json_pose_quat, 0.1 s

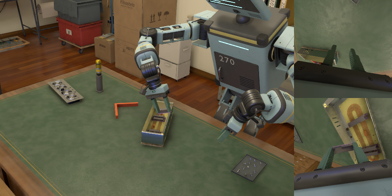R 547 -102 125, -10 40 -91, 25 -88 -41, 52. L 570 243 165, 8 -43 -90, 93 35 -9, 36. Base. Camera 1550 775 918, -62 -62 -48, -71 70 2
{"right": {"position": [0.547, -0.102, 0.125], "rotation": [0.207, -0.969, -0.134, 0.021], "gripper": 0.052}, "left": {"position": [0.570, 0.243, 0.165], "rotation": [0.158, 0.547, 0.806, -0.162], "gripper": 0.036}, "base": [0.000, 0.000, 0.000]}

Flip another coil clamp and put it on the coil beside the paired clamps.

{"right": {"position": [0.535, -0.131, 0.113], "rotation": [0.089, -0.971, -0.222, 0.011], "gripper": 0.050}, "left": {"position": [0.569, 0.248, 0.164], "rotation": [0.139, 0.561, 0.804, -0.138]}}
